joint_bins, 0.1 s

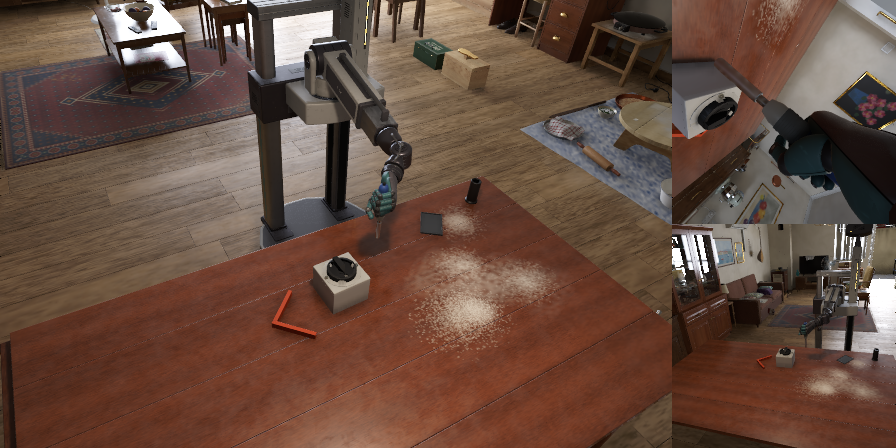R joints 5 81 85 -79 -46 -6, 717 -236 1027, 3 -99 -13, 98 6 -21, 0, tips 35 66 102, 19 34 78, 5 29 74, -8 26 68, -20 28 65. Torso joints 678. Base. Camera 1615 -844 1919, -65 38 -66, 47 88 3

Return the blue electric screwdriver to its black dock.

120 128 124 128 120 130 0 128 128 128 128 128 128 128 128 128 128 128 128 128 128 128 128 128 128 128
